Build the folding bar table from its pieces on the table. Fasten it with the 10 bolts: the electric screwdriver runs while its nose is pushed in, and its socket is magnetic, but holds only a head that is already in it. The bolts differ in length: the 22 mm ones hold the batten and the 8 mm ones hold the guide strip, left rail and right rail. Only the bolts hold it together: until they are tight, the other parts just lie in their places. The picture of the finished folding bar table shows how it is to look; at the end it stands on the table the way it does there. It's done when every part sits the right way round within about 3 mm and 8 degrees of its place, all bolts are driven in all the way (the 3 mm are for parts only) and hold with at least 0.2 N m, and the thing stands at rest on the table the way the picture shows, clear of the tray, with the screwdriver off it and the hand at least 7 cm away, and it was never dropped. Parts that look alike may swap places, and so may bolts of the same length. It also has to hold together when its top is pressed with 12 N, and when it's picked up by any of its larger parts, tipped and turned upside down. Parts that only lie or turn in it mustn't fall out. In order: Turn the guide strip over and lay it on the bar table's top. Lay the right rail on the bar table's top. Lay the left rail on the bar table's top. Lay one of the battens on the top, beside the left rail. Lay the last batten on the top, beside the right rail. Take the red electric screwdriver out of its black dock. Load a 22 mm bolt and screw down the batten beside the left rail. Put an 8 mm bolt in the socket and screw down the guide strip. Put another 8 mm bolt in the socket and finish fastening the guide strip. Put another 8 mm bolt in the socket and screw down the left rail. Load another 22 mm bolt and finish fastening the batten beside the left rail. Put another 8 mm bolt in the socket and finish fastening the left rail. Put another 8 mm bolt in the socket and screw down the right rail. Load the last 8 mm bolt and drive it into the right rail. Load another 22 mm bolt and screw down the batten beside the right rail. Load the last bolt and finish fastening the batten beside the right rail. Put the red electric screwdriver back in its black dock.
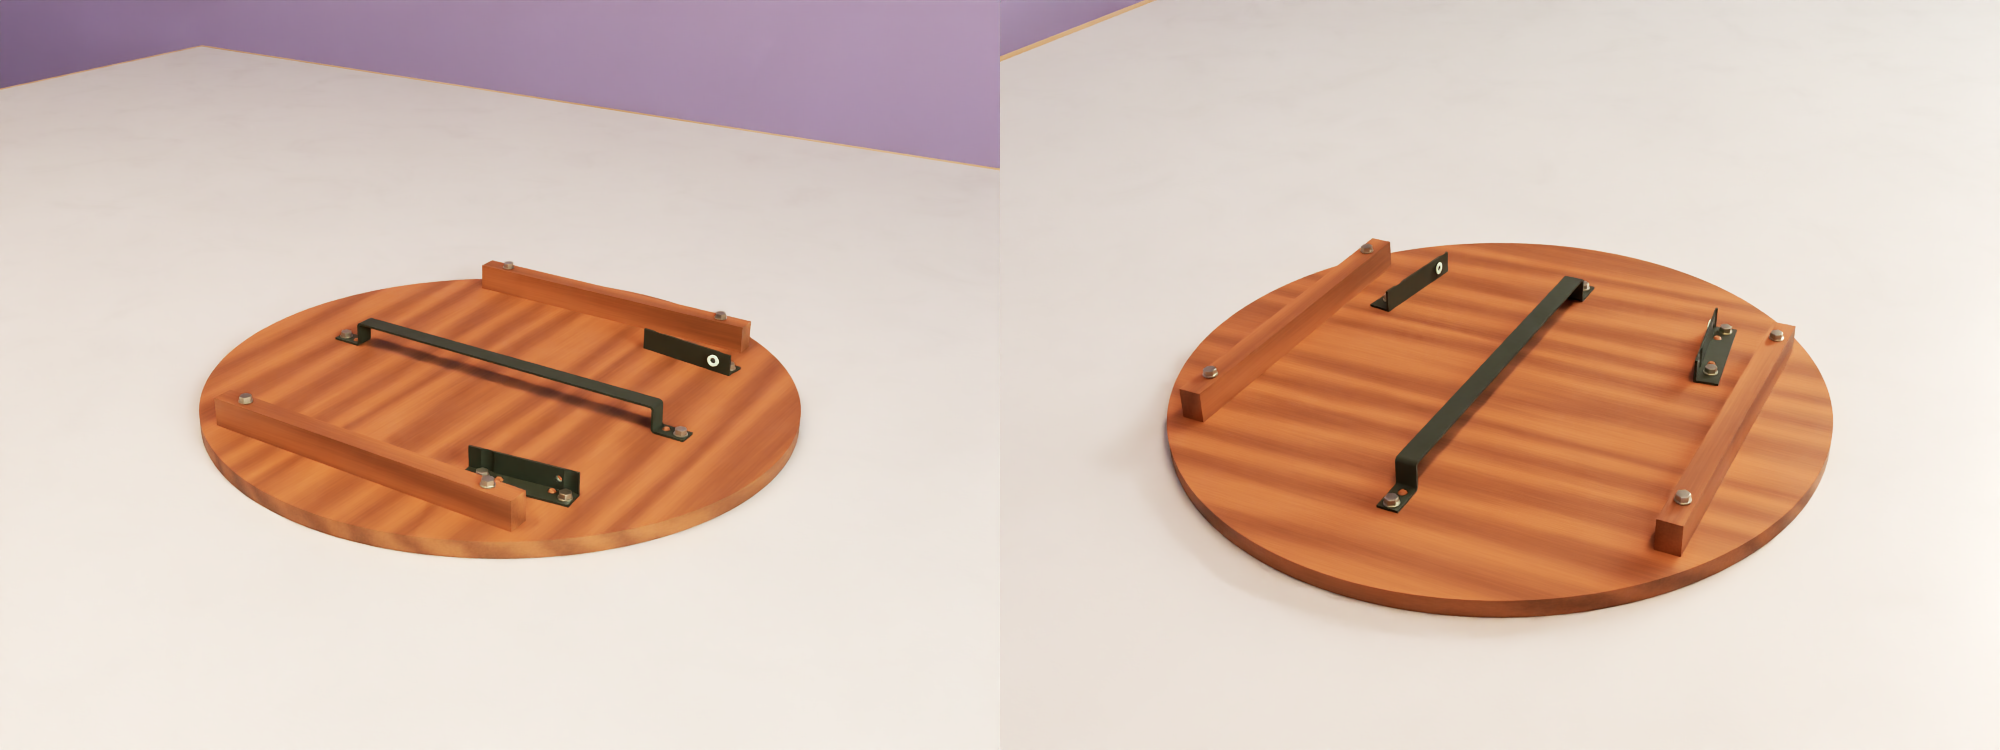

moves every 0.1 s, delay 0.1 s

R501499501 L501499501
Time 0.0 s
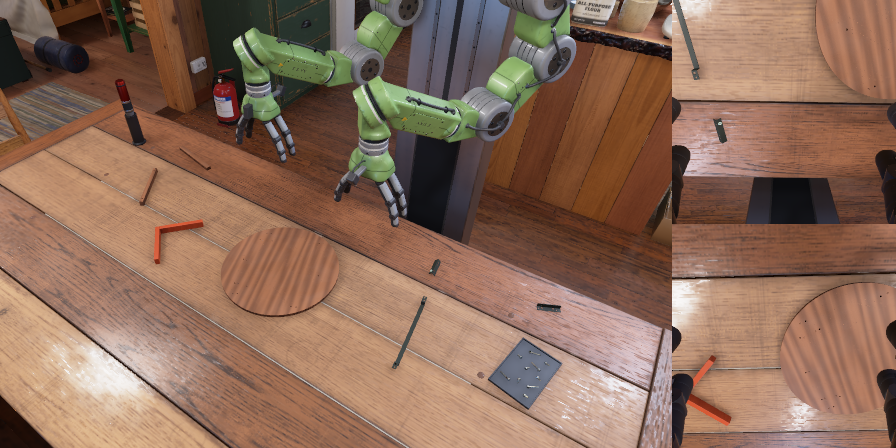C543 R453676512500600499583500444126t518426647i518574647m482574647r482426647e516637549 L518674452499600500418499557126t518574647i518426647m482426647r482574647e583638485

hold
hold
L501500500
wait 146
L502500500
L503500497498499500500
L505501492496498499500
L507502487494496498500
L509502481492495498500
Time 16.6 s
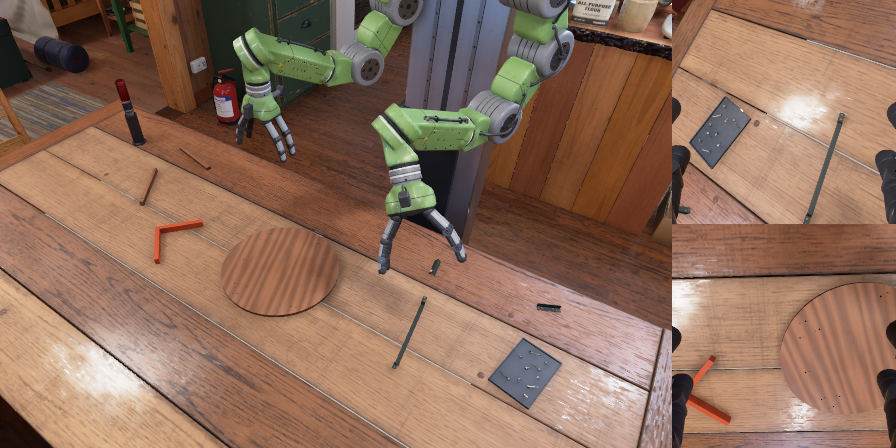C543 R453676512500600499583500444126t518426647i518574647m482574647r482426647e516637549 L542666398520569430406533505126t518574647i518426647m482426647r482574647e589641487

L515464459468499504500
L511462464468502504500e510502507
L506461470470505505500
L500461475471508505500e509502508
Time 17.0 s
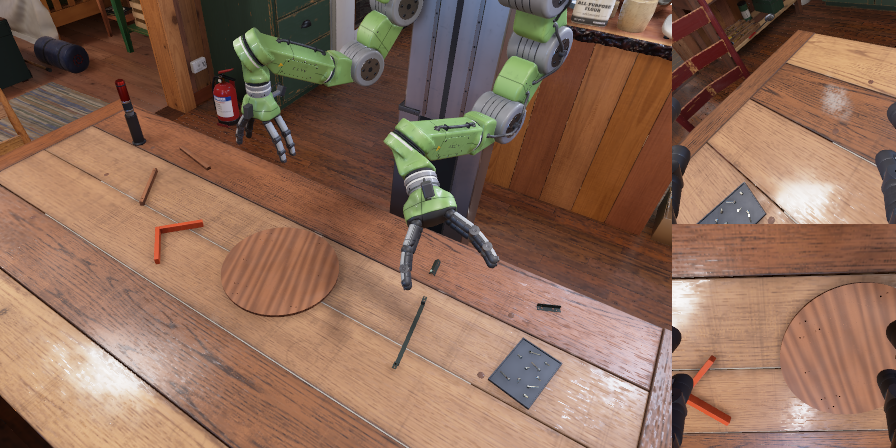C543 R453676512500600499583500444126t518426647i518574647m482574647r482426647e516637549 L547653383520539410404528491126t518574647i518426647m482426647r482574647e592642488

L494464481473512505500
L488468488475516505500e509502509
L482473494478519505500
L477481500483522504500e509502510
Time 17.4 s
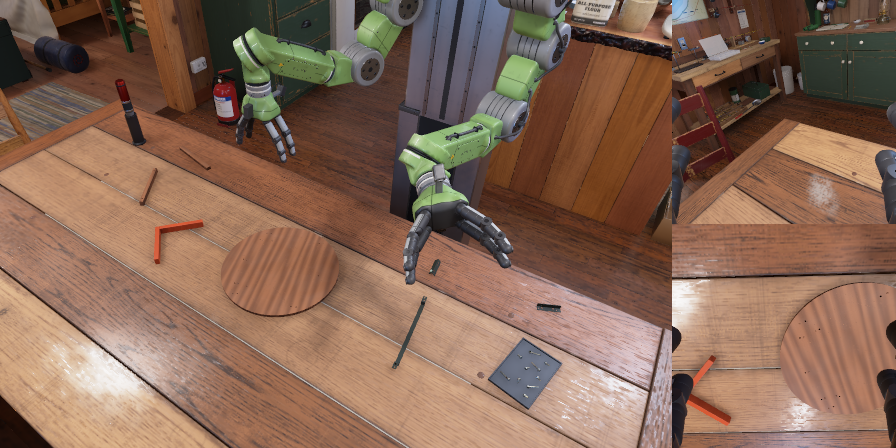C543 R453676512500600499583500444126t518426647i518574647m482574647r482426647e516637549 L545637373504504400402517497126t518574647i518426647m482426647r482574647e595643491

L473489506487525503500
L470498512492527502500e507501510
L467506516496528501500
L465510518500529500500
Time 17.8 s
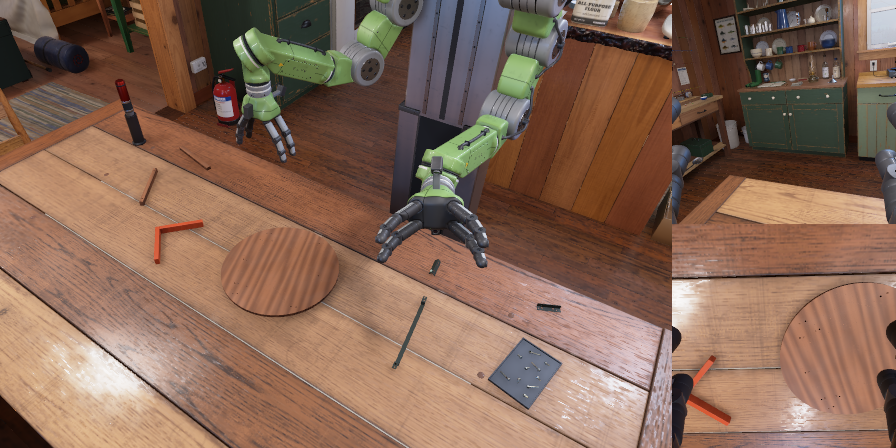C543 R453676512500600499583500444126t518426647i518574647m482574647r482426647e516637549 L531632376467485407406514531126t518574647i518426647m482426647r482574647e598644496

L465514519504529499500e500498502
L466517519508528498500e497496498
L470524519513526495500e496497495
L475527518516524493500
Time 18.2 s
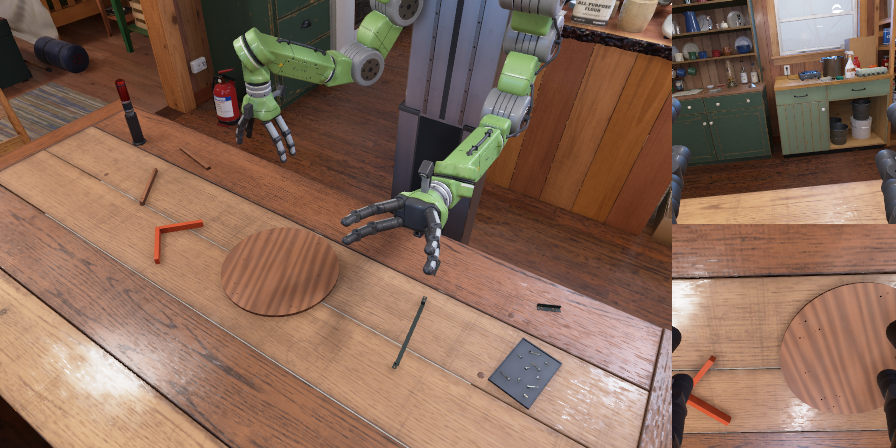C543 R453676512500600499583500444126t518426647i518574647m482574647r482426647e516637549 L516639384434491425425512565126t518574647i518426647m482426647r482574647e598643496

L483533518519521491500e494497492
L490536516520518489500
L497536512521514486500e493498487
L503532507521510484500
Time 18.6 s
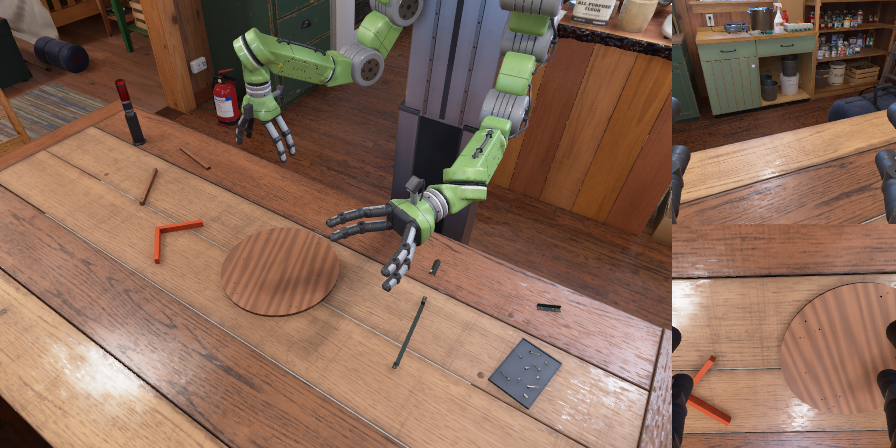C543 R453676512500600499583500444126t518426647i518574647m482574647r482426647e516637549 L509653391417518447447500585126t518574647i518426647m482426647r482574647e595642492

L510528502521506482500
L517524497520502481500e491492479
L523521495518499480500
L528518493517496480500
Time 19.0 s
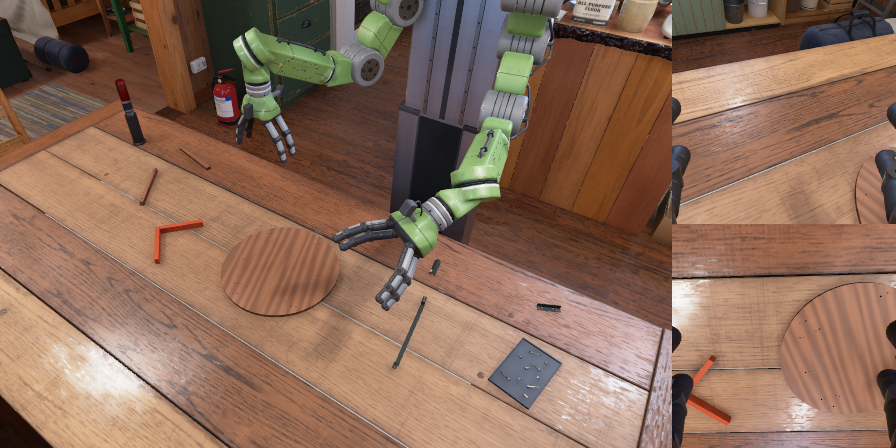C543 R453676512500600499583500444126t518426647i518574647m482574647r482426647e516637549 L513664392420547462452489587126t518574647i518426647m482426647r482574647e593639486

L532514492516494480500e493490480
L536511492514492481500
L538508492512491481500
L538504493510490482500
